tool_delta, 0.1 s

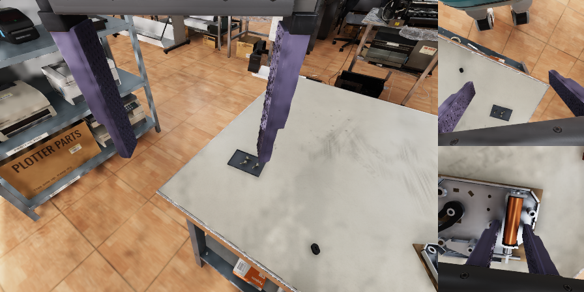R 546 527 65, 1 100 -1, -11 -1 -99, 40. L -25 149 154, 0 100 0, -100 0 4, 128. Base. Camera 1316, 0 70 71, 100 0 0

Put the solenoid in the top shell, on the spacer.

R500498501501500500499 L500500500 B500500500
